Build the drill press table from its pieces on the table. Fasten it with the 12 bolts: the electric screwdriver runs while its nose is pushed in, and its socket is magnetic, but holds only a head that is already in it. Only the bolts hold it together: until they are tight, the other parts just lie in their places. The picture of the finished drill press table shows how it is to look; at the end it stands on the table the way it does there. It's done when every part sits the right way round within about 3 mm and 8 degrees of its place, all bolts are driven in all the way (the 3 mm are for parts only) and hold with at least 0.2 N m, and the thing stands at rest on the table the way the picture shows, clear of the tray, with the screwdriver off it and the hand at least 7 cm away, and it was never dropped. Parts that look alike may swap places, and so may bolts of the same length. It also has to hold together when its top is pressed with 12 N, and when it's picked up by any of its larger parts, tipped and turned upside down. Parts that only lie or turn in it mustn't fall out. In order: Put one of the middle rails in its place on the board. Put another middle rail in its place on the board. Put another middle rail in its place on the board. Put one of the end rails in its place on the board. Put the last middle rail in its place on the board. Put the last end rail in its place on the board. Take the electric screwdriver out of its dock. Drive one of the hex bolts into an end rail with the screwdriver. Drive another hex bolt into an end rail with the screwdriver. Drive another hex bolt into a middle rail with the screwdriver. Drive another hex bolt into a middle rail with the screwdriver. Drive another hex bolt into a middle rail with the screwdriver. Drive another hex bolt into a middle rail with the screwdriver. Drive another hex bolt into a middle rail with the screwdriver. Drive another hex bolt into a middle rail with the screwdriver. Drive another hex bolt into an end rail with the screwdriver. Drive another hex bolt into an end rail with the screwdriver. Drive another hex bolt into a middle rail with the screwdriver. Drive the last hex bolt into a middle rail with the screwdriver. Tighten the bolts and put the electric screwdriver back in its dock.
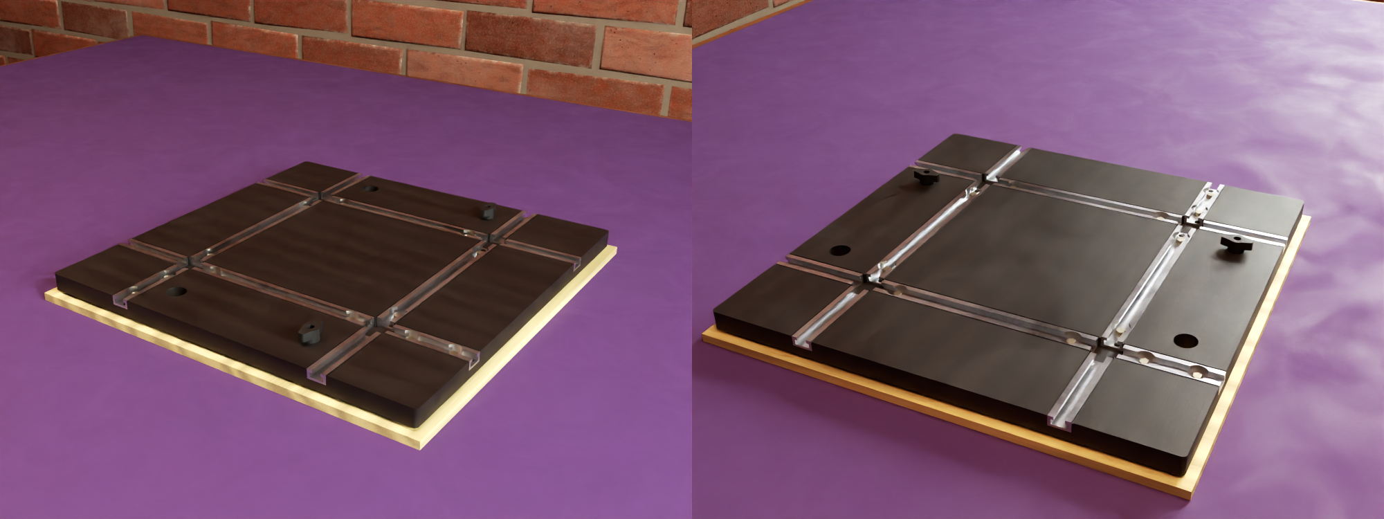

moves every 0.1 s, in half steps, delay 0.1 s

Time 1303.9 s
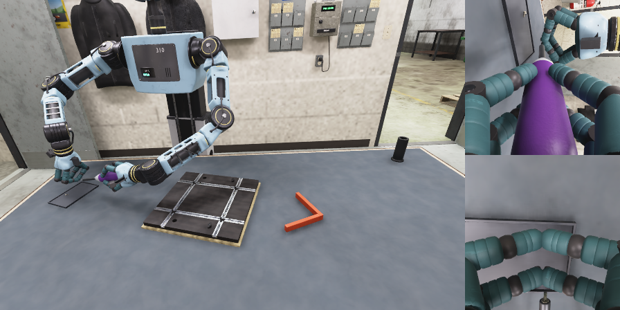C527 R336628459489599506531497595000t519494609i519506608m481505608r481495608e311547520 L381614441410526535480404520009t519513630i519488629m481490629r481511629e486575471

Li503520490m503518491r503483492
Li503520490m503518491r503483492
Li503520490m503518491r503483492
Li503520490m503518490r503483491
Li503520490m503518490r503483491
Re507518506 Li503520490m503518491r503483492
Re511534515 Li503520490m503518491r503483492
Re518548520 Li503520490m503518491r503483492
R502498502e522552521 Li503520490m503518490r503483491
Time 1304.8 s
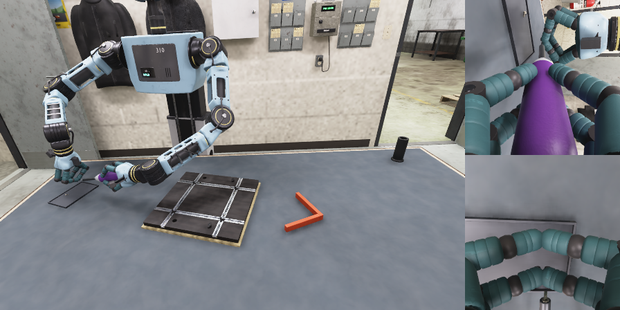C527 R336628459490599506531497595000t519494609i519506608m481505608r481495608e312549521 L381614441410526535480404520009t519513630i519488629m481490629r481511629e486575471

Re526554522 Li503520490m503518490r503483491
Li503520490m503518491r503483492
Re516526510 Li503520490m503518491r503483492
Li503520490m503518491r503483492
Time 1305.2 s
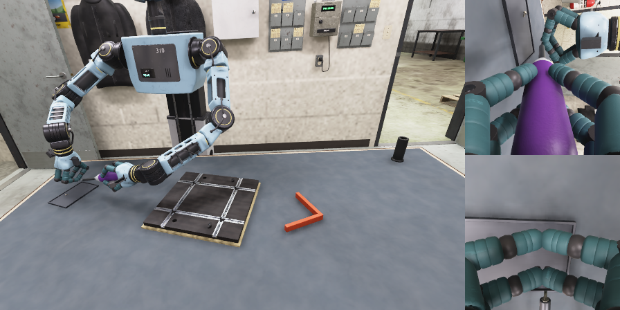C527 R336628459490599506531497595000t519494609i519506608m481505608r481495608e315557525 L381614441410526535480404520009t519513630i519488629m481490629r481511629e486575471

Li503520490m503518490r503483491
Li503520490m503518490r503483491
Li503520490m503518491r503483492
Li503520490m503518491r503483492
Li503520490m503518491r503483492
Li503520490m503518490r503483491
Li503520490m503518490r503483491
